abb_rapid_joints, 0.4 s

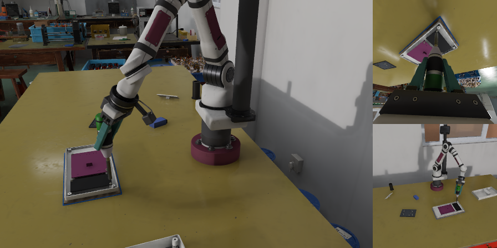R joints -38 21 119 -58 50 98, 361 133 913, 38 -31 -87, 63 78 0, 37. Camera 314 918 1303, -20 -89 -41, -97 22 0
MoveAbsJ [-37.7,21.1,118.5,-57.7,49.7,98.0], vmax, fine, tool0;
g_MoveTo 36.5;

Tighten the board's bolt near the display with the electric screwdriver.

MoveAbsJ [-29.6,18.3,119.7,-56.5,51.3,96.1], vmax, fine, tool0;
g_MoveTo 0.0;
